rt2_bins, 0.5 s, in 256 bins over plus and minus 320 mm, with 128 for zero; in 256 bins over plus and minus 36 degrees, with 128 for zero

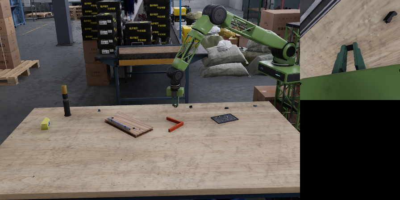R 952 107 18, -3 -5 -100, -85 53 0, 18. Base. Camera 1562 1986 845, -21 -91 -37, -97 23 -3

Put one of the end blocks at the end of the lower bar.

0 128 128 127 174 101 113 223 128 128 128
